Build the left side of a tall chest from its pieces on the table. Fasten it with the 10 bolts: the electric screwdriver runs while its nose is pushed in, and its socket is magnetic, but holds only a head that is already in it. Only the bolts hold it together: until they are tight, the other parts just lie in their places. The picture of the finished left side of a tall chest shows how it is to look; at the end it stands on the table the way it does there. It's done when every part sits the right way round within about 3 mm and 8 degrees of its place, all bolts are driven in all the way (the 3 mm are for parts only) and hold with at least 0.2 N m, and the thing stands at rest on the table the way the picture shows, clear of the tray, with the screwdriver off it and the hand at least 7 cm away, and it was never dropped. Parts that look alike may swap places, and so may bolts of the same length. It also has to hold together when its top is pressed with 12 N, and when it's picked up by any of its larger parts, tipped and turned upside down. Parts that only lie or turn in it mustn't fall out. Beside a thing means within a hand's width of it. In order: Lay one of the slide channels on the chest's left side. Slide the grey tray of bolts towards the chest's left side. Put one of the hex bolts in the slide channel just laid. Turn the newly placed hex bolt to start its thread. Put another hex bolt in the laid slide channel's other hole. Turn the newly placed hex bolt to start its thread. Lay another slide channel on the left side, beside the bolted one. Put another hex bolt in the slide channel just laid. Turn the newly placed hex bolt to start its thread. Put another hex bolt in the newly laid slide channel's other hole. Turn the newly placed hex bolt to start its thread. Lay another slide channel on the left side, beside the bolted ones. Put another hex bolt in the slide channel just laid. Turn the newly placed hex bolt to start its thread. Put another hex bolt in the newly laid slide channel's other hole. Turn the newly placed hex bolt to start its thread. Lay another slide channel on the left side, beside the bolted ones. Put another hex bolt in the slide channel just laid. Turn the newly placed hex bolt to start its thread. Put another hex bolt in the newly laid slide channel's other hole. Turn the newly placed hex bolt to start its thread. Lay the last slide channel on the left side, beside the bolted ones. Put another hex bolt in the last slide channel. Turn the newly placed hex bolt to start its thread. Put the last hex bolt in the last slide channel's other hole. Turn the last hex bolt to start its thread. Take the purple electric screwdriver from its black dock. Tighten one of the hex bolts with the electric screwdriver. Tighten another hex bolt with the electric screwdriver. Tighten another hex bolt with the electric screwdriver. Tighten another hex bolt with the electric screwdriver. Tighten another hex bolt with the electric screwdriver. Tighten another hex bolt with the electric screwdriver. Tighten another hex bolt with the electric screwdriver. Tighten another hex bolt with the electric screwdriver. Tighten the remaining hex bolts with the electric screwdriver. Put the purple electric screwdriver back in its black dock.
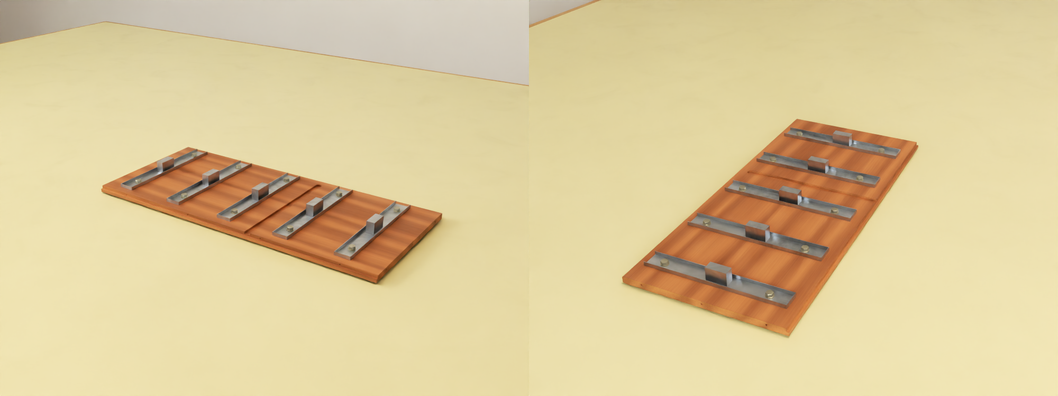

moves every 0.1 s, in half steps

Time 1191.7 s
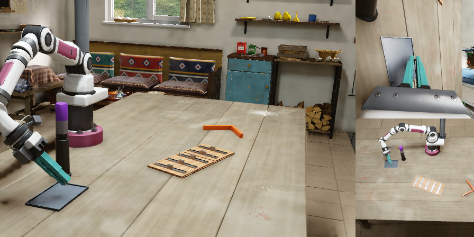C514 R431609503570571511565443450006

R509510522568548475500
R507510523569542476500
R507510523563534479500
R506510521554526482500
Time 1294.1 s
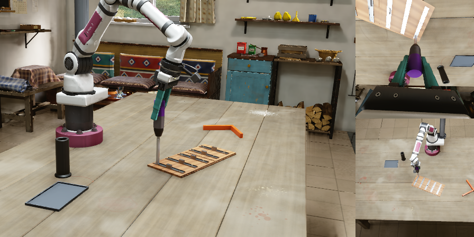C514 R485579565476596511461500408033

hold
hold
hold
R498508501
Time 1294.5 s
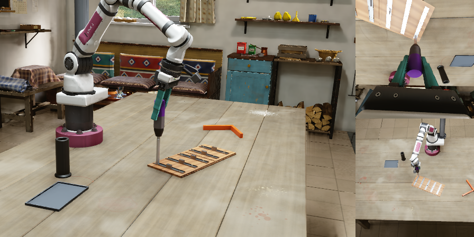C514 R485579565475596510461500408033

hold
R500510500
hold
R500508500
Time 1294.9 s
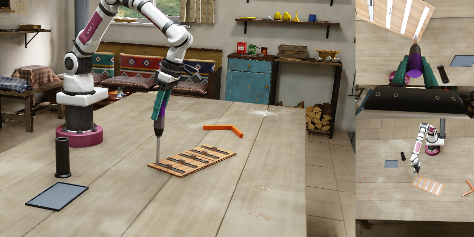C514 R485579565475596510461500408033

hold
hold
hold
hold
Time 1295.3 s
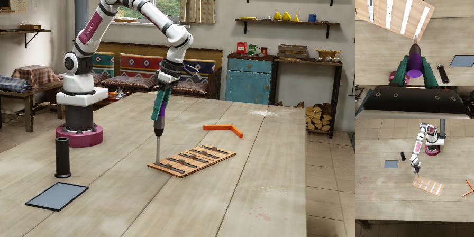C514 R485579565475596510461500408033

hold
hold
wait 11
R500506500
R500500500
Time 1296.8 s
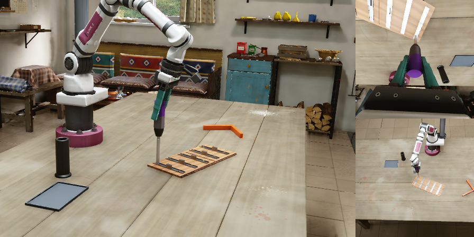C514 R485579565475596510461500408033

R500498500
R503500505496500502500
R512502510493500508500
R516502514490500512500
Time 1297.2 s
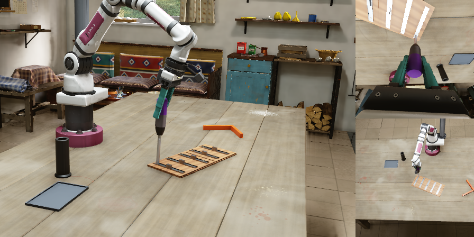C514 R487578566471595506461494408033

R519504520487500513500
R519504520487500513500
R520504521487502513500
R525504523486502516500
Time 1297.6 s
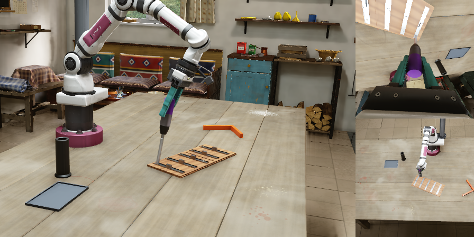C514 R491579571459591496462479410033

R523504520488500515500
R522504518488500513500
R521502519488500511500
R521504519488500511500
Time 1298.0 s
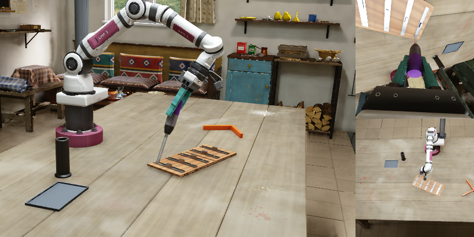C514 R496580575449585487466465413033

R516506514491500509500
R507502505
hold
R500498500500500500500
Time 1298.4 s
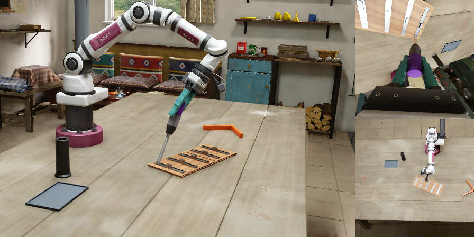C514 R497580576447583485466463414033

hold
hold
hold
hold
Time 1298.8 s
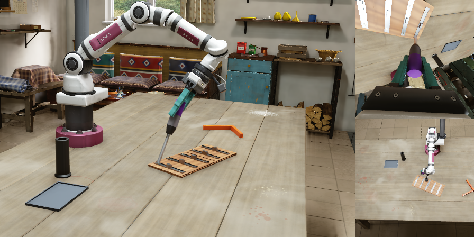C514 R497580576446583485467462414033

hold
hold
hold
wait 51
R500494500
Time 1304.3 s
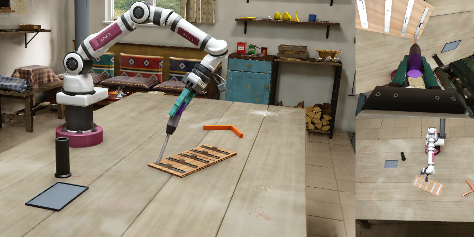C514 R497580576446583485467462414033

R504486503504496498500
R504474507514488488500
R501472506526480480500
R494478496534474474500
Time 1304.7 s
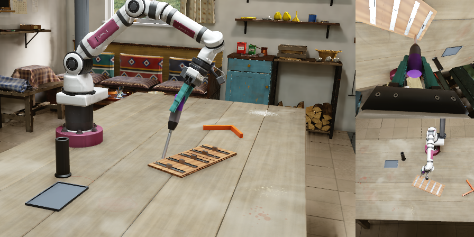C514 R498576577455589489472475407033

R489490492533474472500
R491500496526478476500
R494504501516484483500
R498502501
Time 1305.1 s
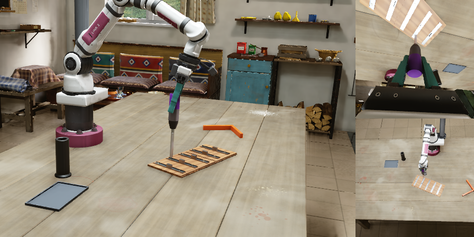C514 R496576576473596502486498401033

hold
hold
R501498502
hold
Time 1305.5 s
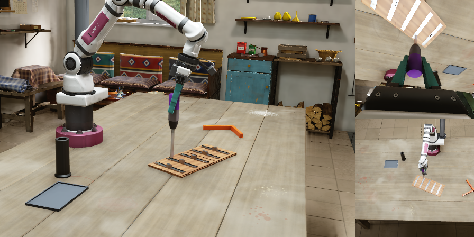C514 R496576576473596502486498401033

hold
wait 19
R497500499502500499500
R495502503
R494504505
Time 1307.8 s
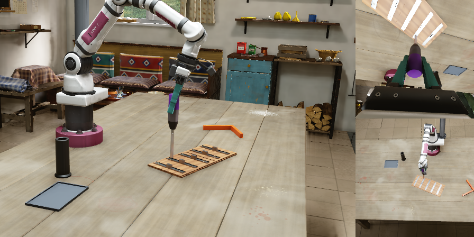C514 R496576576474596503486499401033

R497510504
R500514500
R500512500
hold
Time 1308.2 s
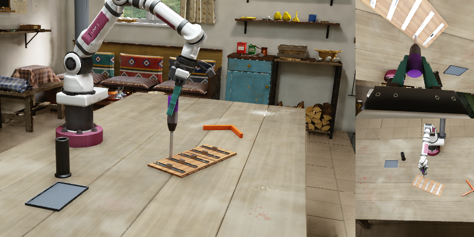C514 R495578577473596502486499401033

hold
R499508498
hold
R500506500
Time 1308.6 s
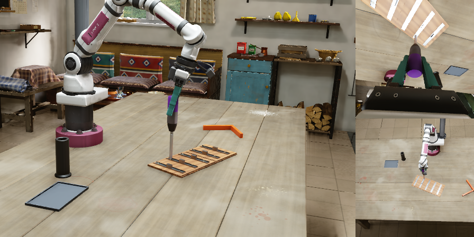C514 R495578577474596503486499401033

R500508500
hold
R500508500
hold
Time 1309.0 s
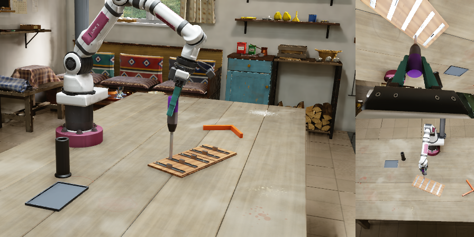C514 R495578577473596503486499401033

R500508500
hold
R500510500
hold
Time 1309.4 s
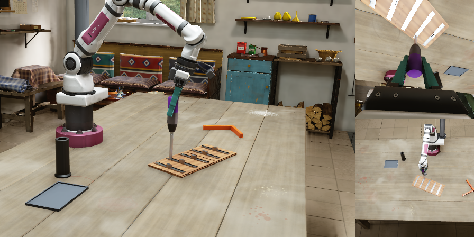C514 R495579577473596503486499401033

hold
hold
hold
hold
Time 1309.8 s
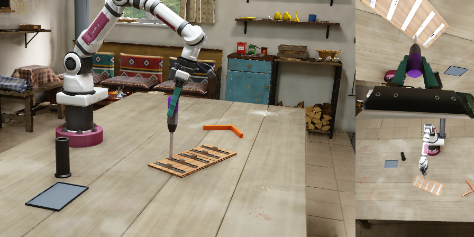C514 R495579577473596503486499401033

hold
hold
hold
hold
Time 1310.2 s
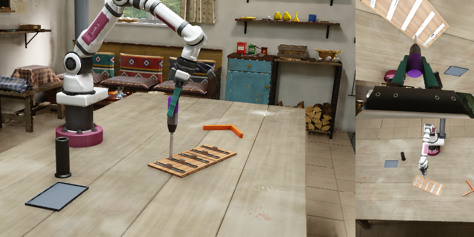C514 R495579577473596503486499401033

R499510498
hold
hold
hold
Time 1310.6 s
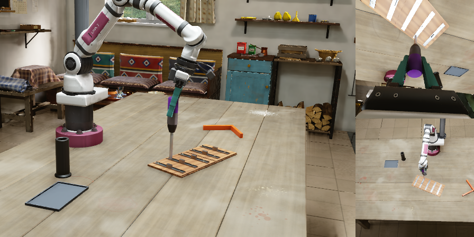C514 R495579577473596503486499401033

hold
R498508501
hold
hold
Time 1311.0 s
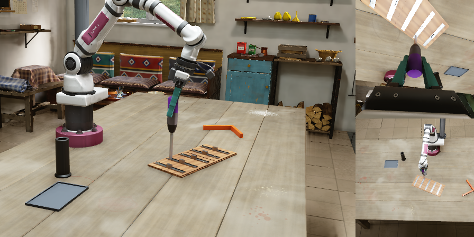C514 R495579577474596503486499401033

R500510500
hold
hold
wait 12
R498502501
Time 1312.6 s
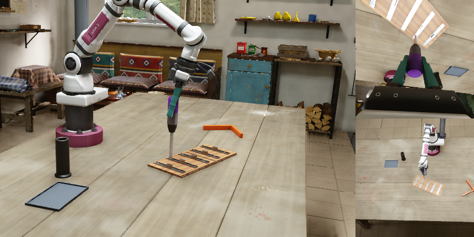C514 R495579577474596503486499401033

R498498501
R499500494504500500500
R498504483511500499500
R494506479514500497500
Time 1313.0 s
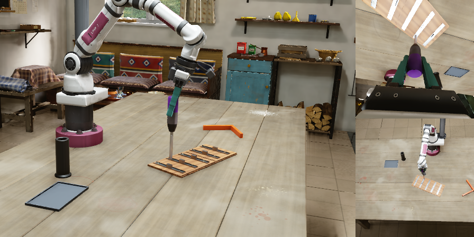C514 R495578575474596507486503401033

R493504477516500496500
R494504471519500497500
R496504471520500499500
R495506469520500499500
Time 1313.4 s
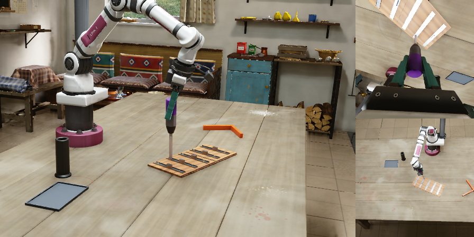C514 R494578570477595522486519403033

R494504470519500497500
R495504469519500497500
R497504468519500497500
R498504474516500496500
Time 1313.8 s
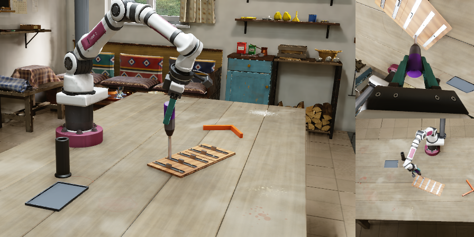C514 R493579563478590538487535407033

R498504479512500496500
R499500489
hold
R499500498502500499500
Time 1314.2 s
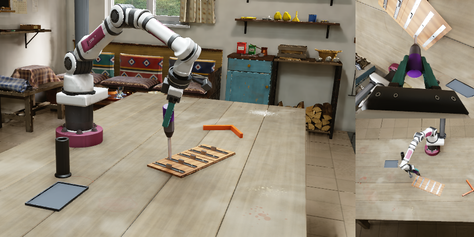C514 R492580560479588542487540409033

hold
hold
hold
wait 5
R500496500
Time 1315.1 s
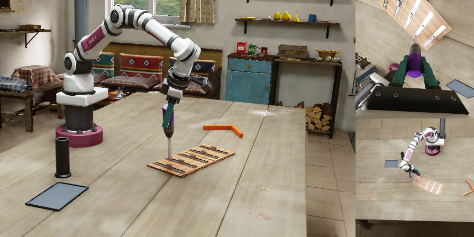C514 R492580560480588543487541410033

R500492500
R506486499498500501500
R521476496492500502500
R536470500481500503500
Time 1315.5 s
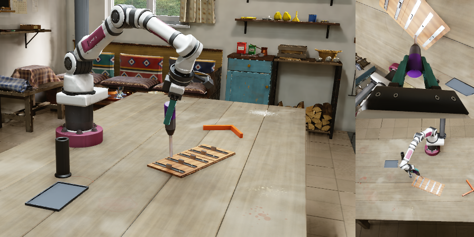C514 R494577560479589540487538409033

R551472508468500503500
R561478510462500504500
R559486510462500504500
R554496513466500504500
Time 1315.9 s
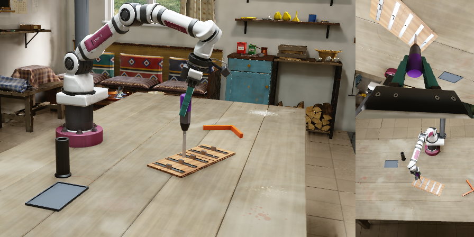C514 R505573561476595518486515402033

R541508506477500503500
R524516503487500500500
R510510502
hold
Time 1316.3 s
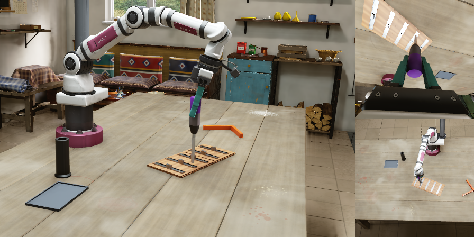C514 R512575563474597503486499401033

hold
hold
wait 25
R499500498
R497504499498502501500
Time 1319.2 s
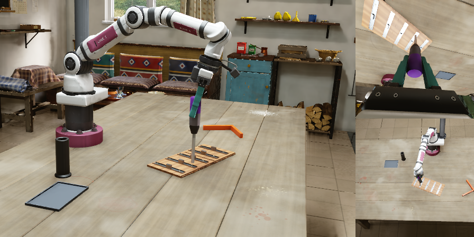C514 R512575562474597503486500401033

R496508502
R498512501500500500500
R499514498
R499514498
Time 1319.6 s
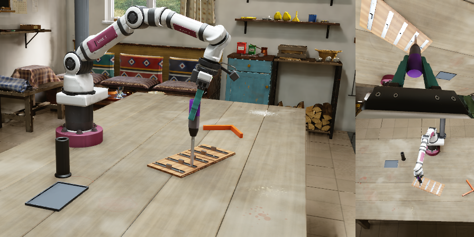C514 R512577562474597503486499401033

hold
hold
R500508500
hold
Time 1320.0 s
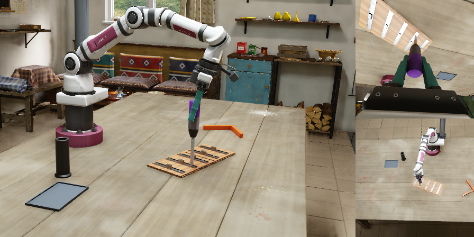C514 R512578562474597503486499401033

R500510500
hold
hold
hold
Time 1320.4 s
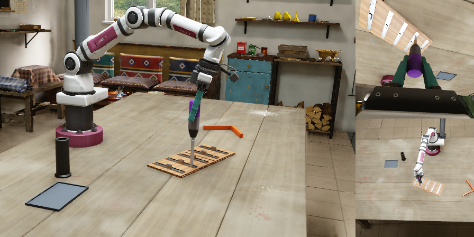C514 R512578562474597503486499401033

hold
hold
hold
R500508500
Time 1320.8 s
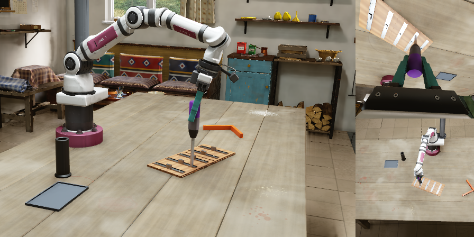C514 R512578562474597503486499401033

hold
R500508500
R500510500
hold
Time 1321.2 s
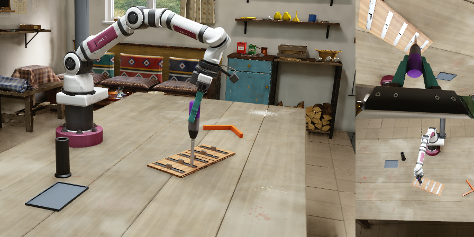C514 R512579562474597503486499401033

hold
hold
R499510498
hold
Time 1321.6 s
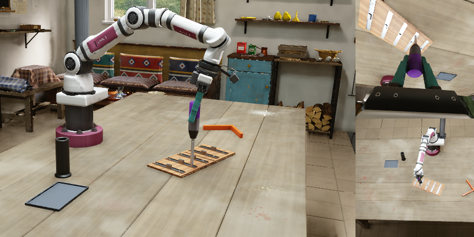C514 R512579562474597503486499401033

R500510500
hold
hold
hold
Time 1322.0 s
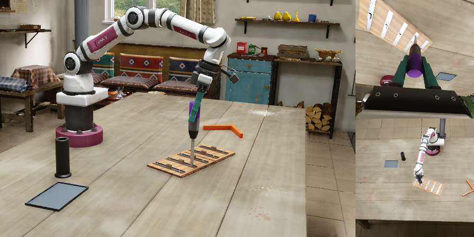C514 R512579562474597503486499401033

hold
hold
hold
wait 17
R500504500
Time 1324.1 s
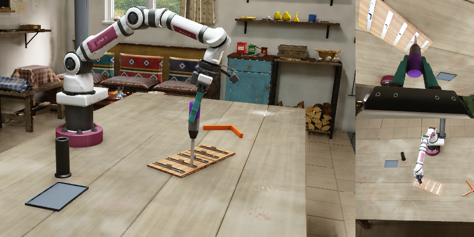C514 R512579562474597503486499401033

R500498500
R500500504496500500500
R501504515489500501500
R505504522484500504500
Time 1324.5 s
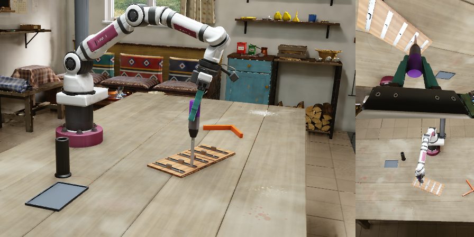C514 R512578565473596497486493401033

R503504528481502503500
R501504529480502501500
R505504531479500504500
R505504531479500504500
